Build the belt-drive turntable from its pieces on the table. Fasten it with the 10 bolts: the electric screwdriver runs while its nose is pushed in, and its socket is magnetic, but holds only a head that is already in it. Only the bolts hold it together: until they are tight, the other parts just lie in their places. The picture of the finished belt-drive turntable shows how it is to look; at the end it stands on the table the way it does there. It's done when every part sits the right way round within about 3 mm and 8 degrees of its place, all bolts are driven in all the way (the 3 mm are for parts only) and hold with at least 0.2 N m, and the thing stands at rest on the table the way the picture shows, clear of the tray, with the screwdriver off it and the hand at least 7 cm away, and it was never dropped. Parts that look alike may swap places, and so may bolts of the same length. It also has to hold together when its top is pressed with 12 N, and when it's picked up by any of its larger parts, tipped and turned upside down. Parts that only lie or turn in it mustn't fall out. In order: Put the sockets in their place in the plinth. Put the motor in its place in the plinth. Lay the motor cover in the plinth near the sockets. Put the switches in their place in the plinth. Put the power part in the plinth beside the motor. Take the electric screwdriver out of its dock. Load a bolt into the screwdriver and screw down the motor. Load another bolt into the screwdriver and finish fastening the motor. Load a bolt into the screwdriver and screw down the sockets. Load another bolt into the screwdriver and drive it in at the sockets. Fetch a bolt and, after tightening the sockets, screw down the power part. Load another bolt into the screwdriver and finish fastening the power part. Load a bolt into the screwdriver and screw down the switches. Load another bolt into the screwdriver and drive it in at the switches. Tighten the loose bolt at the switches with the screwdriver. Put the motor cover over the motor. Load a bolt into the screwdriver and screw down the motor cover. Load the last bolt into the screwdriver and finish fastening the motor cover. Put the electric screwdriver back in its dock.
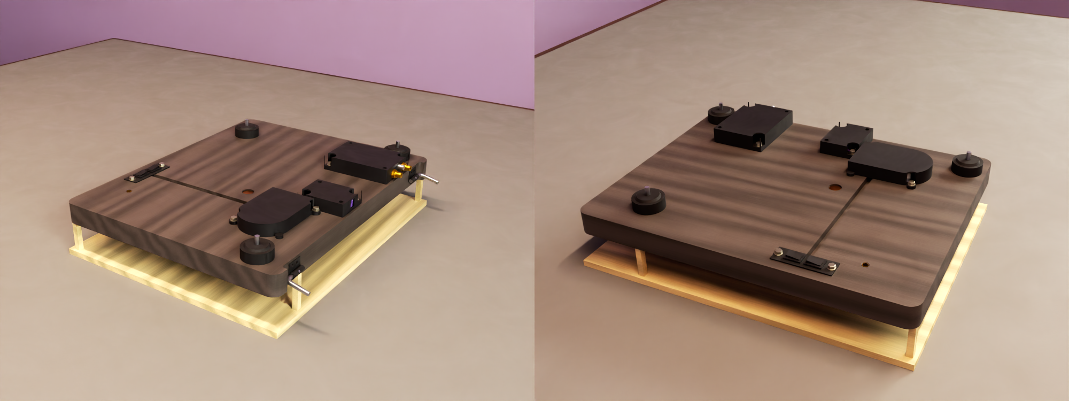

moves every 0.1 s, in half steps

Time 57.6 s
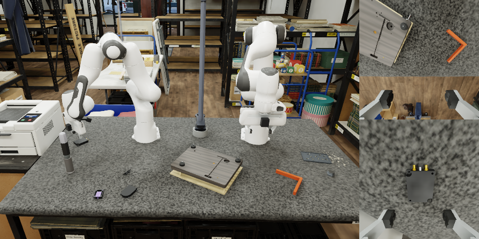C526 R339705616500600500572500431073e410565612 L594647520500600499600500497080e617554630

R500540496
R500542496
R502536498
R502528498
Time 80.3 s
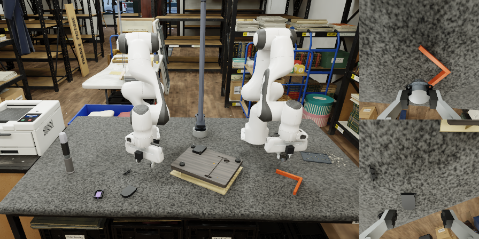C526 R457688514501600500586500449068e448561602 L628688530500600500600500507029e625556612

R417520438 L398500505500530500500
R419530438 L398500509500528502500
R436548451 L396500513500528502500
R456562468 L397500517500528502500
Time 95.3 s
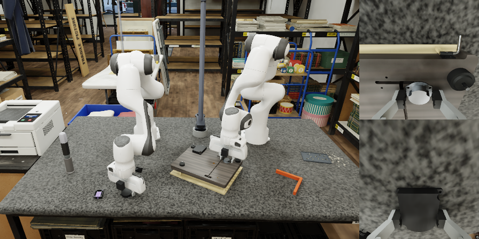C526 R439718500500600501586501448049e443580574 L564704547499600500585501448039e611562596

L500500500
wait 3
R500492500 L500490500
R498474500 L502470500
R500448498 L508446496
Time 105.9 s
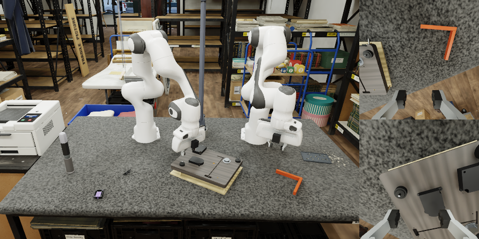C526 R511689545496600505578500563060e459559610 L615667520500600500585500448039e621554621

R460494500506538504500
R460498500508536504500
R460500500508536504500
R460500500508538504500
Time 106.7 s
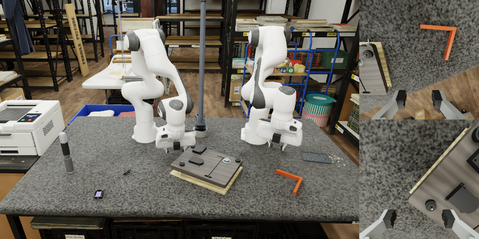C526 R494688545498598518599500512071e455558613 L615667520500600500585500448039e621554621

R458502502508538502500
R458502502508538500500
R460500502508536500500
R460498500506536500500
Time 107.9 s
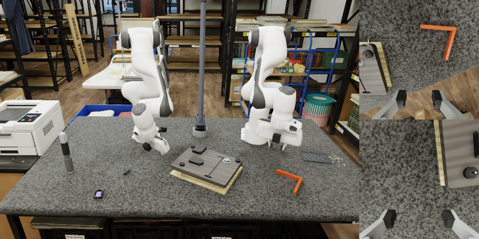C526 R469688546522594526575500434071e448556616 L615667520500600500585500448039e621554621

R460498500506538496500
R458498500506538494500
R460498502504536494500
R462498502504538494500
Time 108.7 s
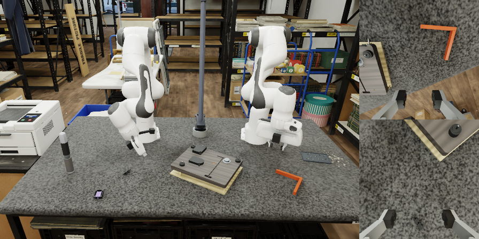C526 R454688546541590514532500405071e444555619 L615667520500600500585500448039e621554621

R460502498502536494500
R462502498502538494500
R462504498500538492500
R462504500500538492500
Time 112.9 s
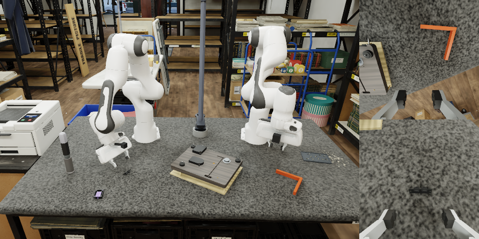C526 R424706546549580466443500418071e434562601 L615667520500600500585500448039e621554621

R506512494
R514526489500502500500
R517534485
R517534485
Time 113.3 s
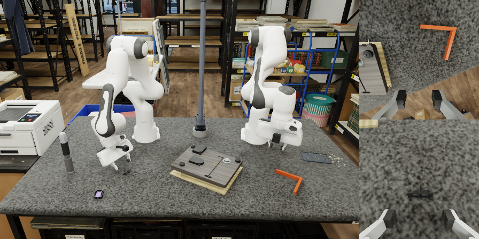C526 R427711544549580466443500418071e434565596 L615667520500600500585500448039e621554621

R515528487
R512520489
R510514492
R508514494
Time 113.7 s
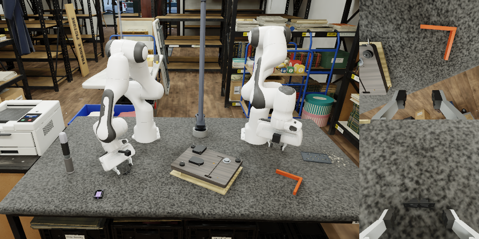C526 R429715541549580466443500418071e434568590 L615667520500600500585500448039e621554621

R506512496
R504508496
hold
R502502500
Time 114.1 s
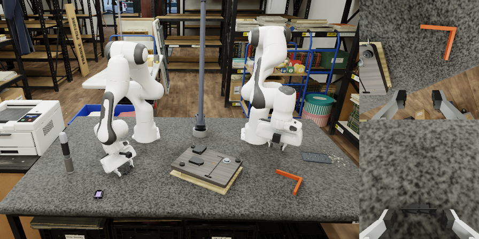C526 R430717540549580466443500418071e434569588 L615667520500600500585500448039e621554621

R500500500500500500460
R500500500500500500460
R500500500500500500460
R500500500500500500460
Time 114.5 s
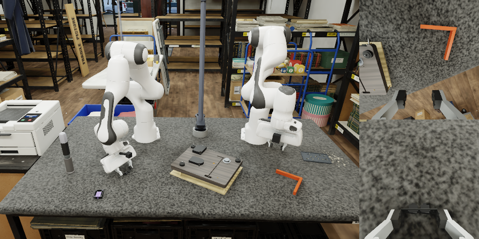C526 R430717540549580466443500418052e434569588 L615667520500600500585500448039e621554621

R500500500500500500490
R500500500500500500490
R500500500500500500490
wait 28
R500498500
R500484500
R500462500
R502434498500498500500
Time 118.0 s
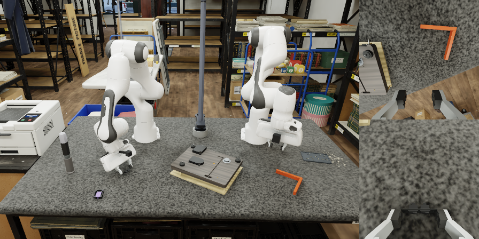C526 R430715540549580466443500418052e435567591 L615667520500600500585500448039e621554621

R504414496500496500500
R512418493502484504500
R522436495504470506500
R526458495504462506500
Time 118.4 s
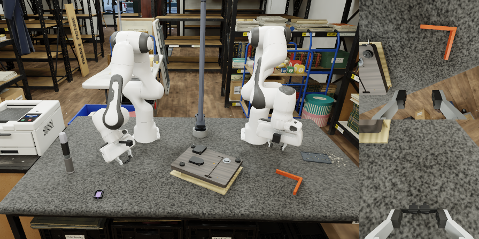C526 R433698539551582472452500412052e438559607 L615667520500600500585500448039e621554621

R524472497502462508500
R524480497502462508500
R526480497502462508500
R526484495502464508500
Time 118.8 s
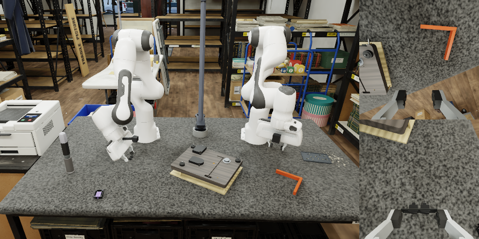C526 R438693539552585489478500402052e440557611 L615667520500600500585500448039e621554621

R524488493500464508500
R524490493500462508500
R526488495500462508500
R530490495500464508500
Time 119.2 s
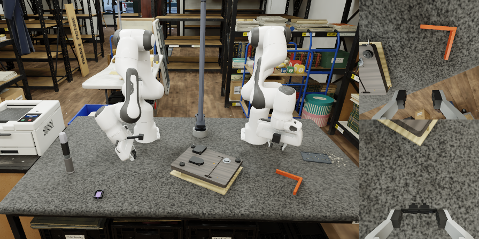C526 R443690538548588503506500400052e441557612 L615667520500600500585500448039e621554621

R528494497498464508500
R526496497498464506500
R526492495498462506500
R528494493498462508500
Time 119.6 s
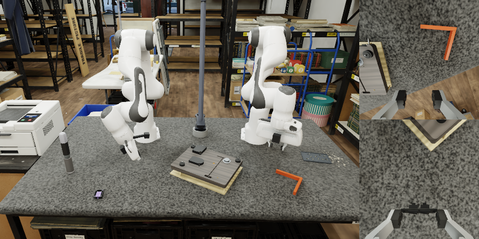C526 R449689537541590514532500405052e443557611 L615667520500600500585500448039e621554621

R528496493496462508500
R528500493496464506500
R528500493494464506500
R528500493494464506500
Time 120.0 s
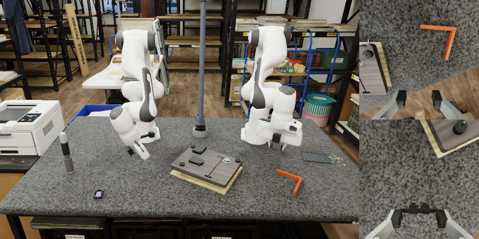C526 R454688535531593521557500418052e445558609 L615667520500600500585500448039e621554621

R528498491494462506500
R526500493494462506500
R526498493494464506500
R528498493494464506500
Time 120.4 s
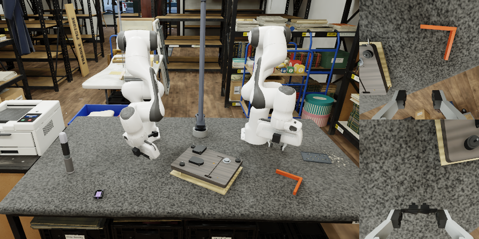C526 R460688534520595524577500437052e447558608 L615667520500600500585500448039e621554621

R530498493492464504500
R530500495492462504500
R528500495492464504500
R526502495492464504500
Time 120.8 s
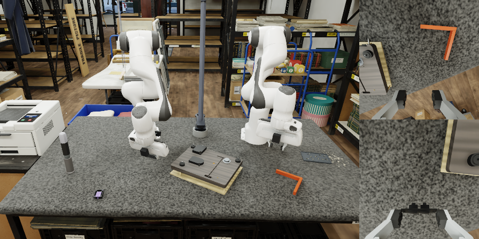C526 R466688532510597524592500460052e449559607 L615667520500600500585500448039e621554621

R526500493492462502500
R528500493492462500500
R530500493492464500500
R530502493492464500500
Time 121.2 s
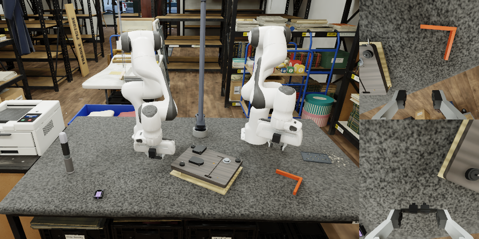C526 R472688531503598520599500487052e450559607 L615667520500600500585500448039e621554621

R530502493492462500500
R528502491492464500500
R528500491490464500500
R528500491490464498500
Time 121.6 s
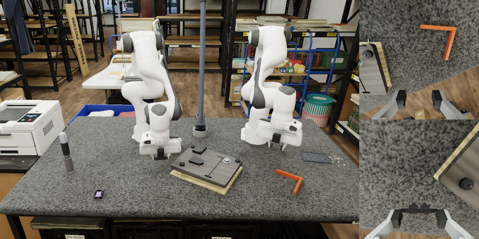C526 R478688529498599514599500514052e452559606 L615667520500600500585500448039e621554621

R528500493492462498500
R528500493492464498500
R528500491492464496500
R526502491492464496500
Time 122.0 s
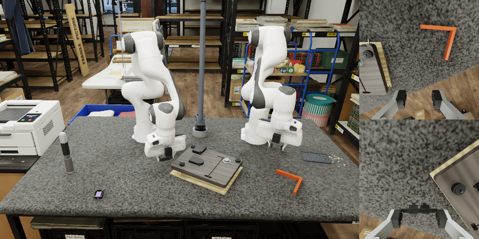C526 R484688527497600507591500540052e453560606 L615667520500600500585500448039e621554621

R524502491494462496500
R526502491494462494500
R527500489494464494500
R530500491494464494500
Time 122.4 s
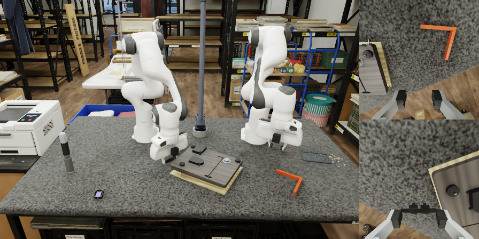C526 R489689525499600502577499564052e454560604 L615667520500600500585500448039e621554621

R528498491494464494500
R528498493494464494500
R530498493494464492500
R530500495494464492500
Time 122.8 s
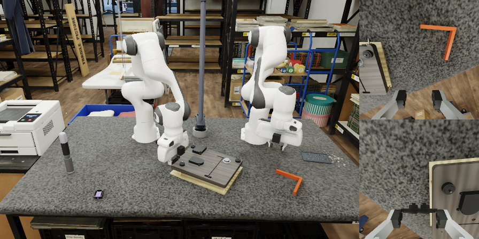C526 R495688524503600498557500582052e455561603 L615667520500600500585500448039e621554621

R530502495496464492500
R530502493496462492500
R530500493498462492500
R530498493498464492500
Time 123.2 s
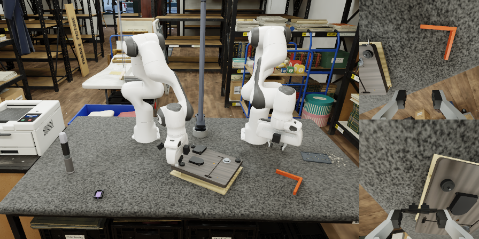C526 R502689522509600497531500595052e455562601 L615667520500600500585500448039e621554621

R532498492498464492500
R530500493498464492500
R532500492500464492500
R532500492500464492500
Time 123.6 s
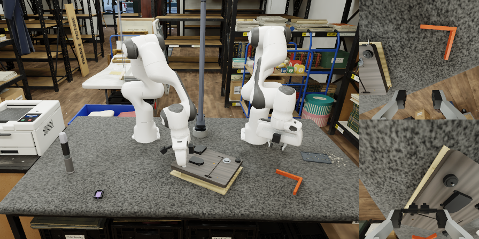C526 R507688521514599499508500600052e455564597 L615667520500600500585500448039e621554621

R530500493500464492500
R530498491502464490500
R528500491502464490500
R528500493502462492500
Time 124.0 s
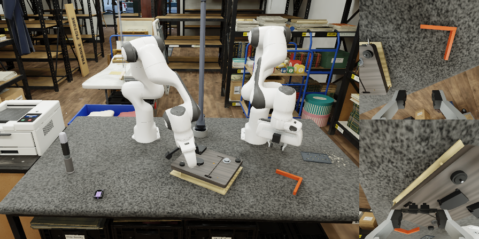C526 R514688519520598504481500598052e454566593 L615667520500600500585500448039e621554621

R530502495502462492500
R530502493504464492500
R528502493504464492500
R528502493504464492500
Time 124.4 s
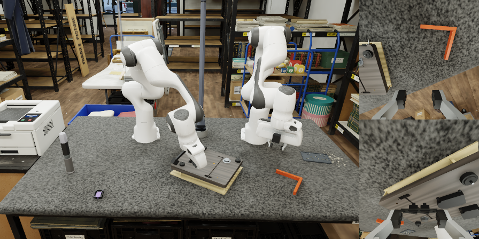C526 R521689518524596513451500587052e453569588 L615667520500600500585500448039e621554621

R528502493506464494500
R528504493506464494500
R530504493506464494500
R532506492506464494500
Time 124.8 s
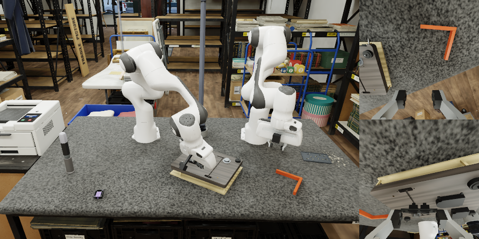C526 R526689516523595522432500573052e453574581 L615667520500600500585500448039e621554621

R536506492506464494500
R538518490506470496500
R540528490504480498500
R526538495502490498500
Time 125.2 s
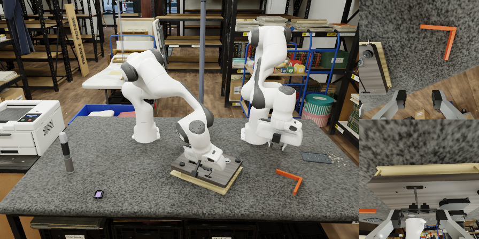C526 R534693514519593532416499554052e456583573 L615667520500600500585500448039e621554621

R512536497
R500524498
L500500500
R500500500
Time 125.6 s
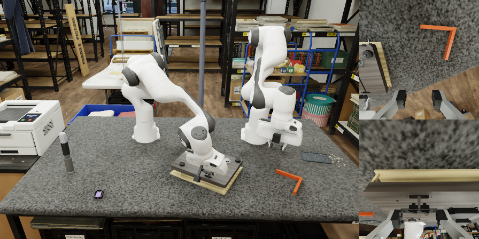C526 R536698514520593532415500553052e456586571 L615667520500600500585500448039e621554621

hold
hold
R500500500500498500500
hold
hold
